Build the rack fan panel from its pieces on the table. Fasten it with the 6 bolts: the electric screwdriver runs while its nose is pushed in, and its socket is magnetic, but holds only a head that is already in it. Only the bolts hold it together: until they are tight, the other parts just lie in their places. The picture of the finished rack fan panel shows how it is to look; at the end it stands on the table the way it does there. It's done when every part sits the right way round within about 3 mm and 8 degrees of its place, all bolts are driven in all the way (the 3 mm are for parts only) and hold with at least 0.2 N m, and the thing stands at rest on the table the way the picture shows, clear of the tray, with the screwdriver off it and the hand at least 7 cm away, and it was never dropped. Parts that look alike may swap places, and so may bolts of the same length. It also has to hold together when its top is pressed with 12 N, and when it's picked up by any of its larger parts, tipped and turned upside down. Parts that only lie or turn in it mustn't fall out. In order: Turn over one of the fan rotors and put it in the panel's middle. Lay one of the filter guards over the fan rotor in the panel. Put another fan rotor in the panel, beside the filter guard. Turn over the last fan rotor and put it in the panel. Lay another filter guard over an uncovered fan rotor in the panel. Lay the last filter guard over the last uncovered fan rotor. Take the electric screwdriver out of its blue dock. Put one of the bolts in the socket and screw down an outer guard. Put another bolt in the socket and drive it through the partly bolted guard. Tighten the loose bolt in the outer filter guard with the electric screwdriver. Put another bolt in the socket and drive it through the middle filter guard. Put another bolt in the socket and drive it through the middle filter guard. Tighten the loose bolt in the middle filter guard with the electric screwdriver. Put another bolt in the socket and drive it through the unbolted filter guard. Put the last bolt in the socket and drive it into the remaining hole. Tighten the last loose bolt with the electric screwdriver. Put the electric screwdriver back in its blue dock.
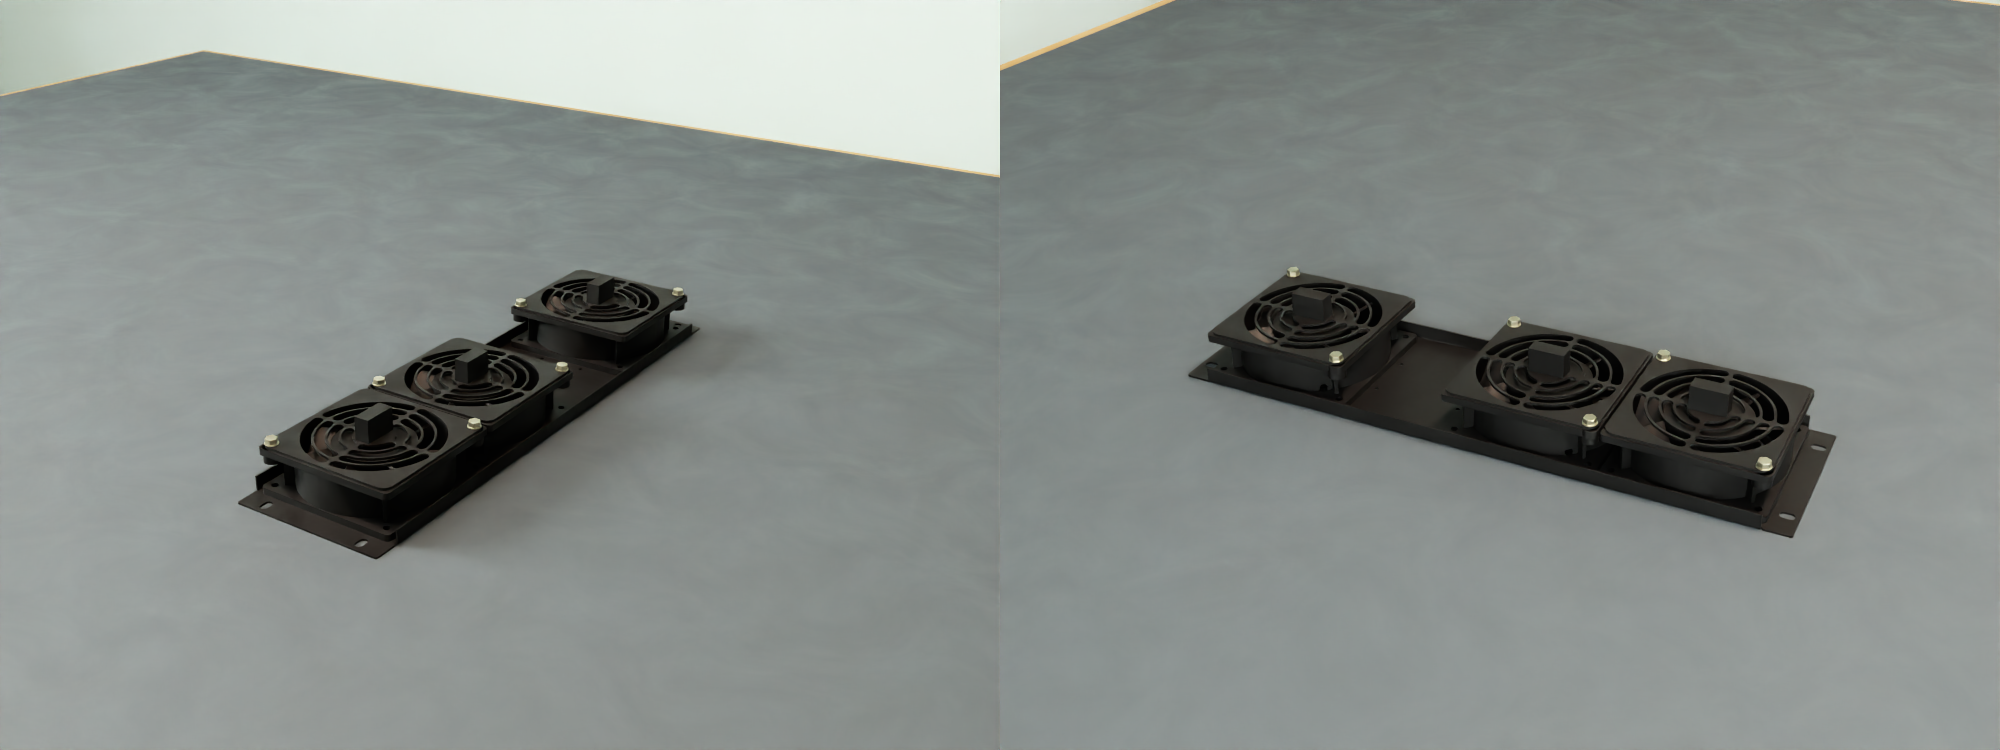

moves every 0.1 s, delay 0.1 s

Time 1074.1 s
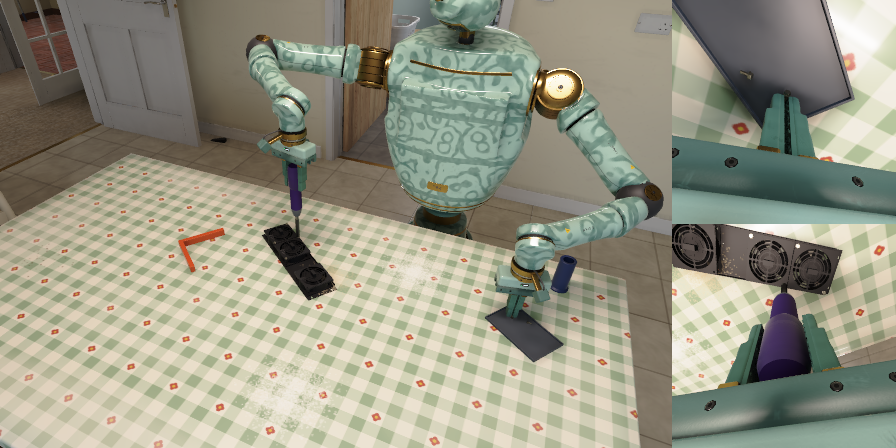C535 R474652509499600500420499560037e450585576 L609701442499600500402499517003e675636469

hold
hold
hold
hold
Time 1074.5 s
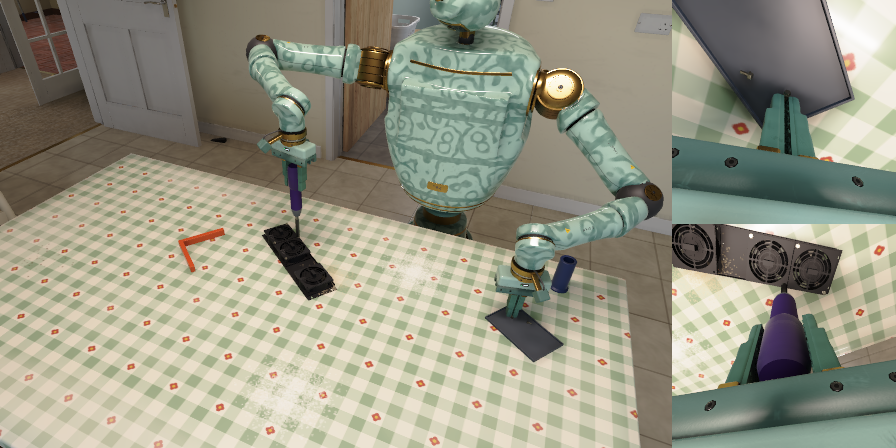C535 R474652509499600500420499560037e450585576 L609701442499600500402499517003e675636469

hold
hold
hold
hold
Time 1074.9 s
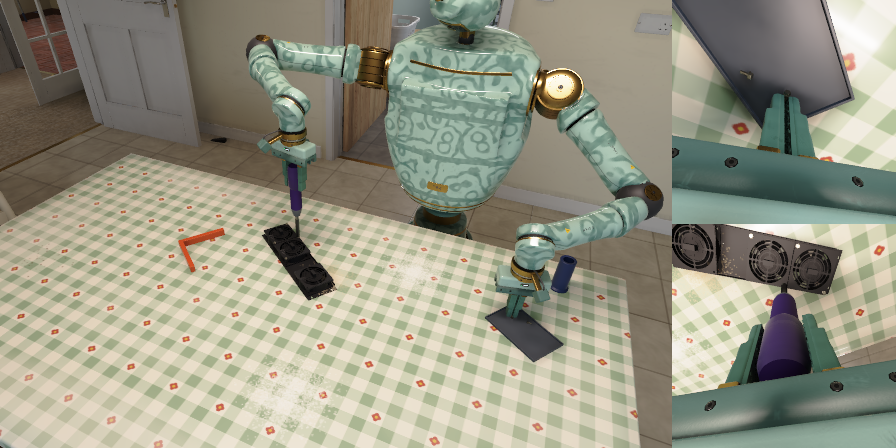C535 R474652509499600500420499560037e450585576 L609701442499600500402499517003e675636469

hold
hold
hold
hold
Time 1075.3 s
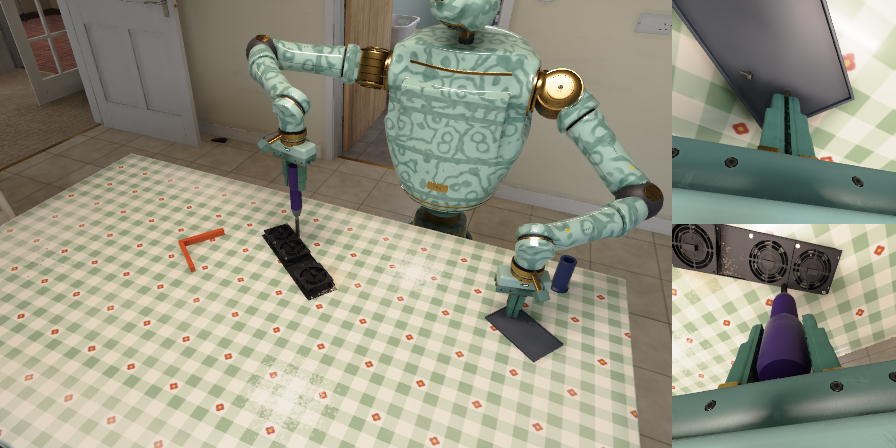C535 R474652509499600500420499560037e450585576 L609701442499600500402499517003e675636469

hold
hold
hold
hold
